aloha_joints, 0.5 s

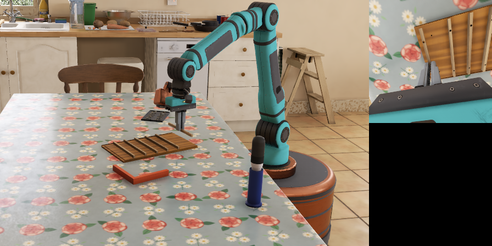R joints -7 12 100 0 68 105, 754 80 818, -1 0 -100, 99 -15 -1, 5. Base. Camera 1953 1412 1395, -65 -70 -30, -74 67 3
[-0.115, 0.215, 1.744, -0.001, 1.183, 1.835, 0.05, 0.000, 0.000, 0.000]

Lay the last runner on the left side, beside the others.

[-0.121, 0.234, 1.756, 0.000, 1.149, 1.832, 0.05, 0.000, 0.000, 0.000]
